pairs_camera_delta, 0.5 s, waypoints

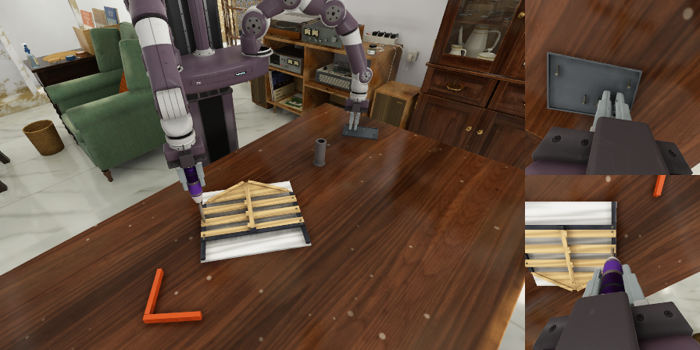R -188 20 759, 7 80 60, -94 24 -22, 35. L 409 -219 1258, 0 87 50, -94 -17 30, 10. Base. Camera 1423, -5 -78 -63

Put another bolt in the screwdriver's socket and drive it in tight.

R: position x=+1 y=+3 z=+4 rotation rx=+0.7 ry=+0.0 rz=+0.0 grip=-35 | L: position x=+0 y=+3 z=+3 grip=-3 | base forward=+0 left=+0 turn_left=+0.0
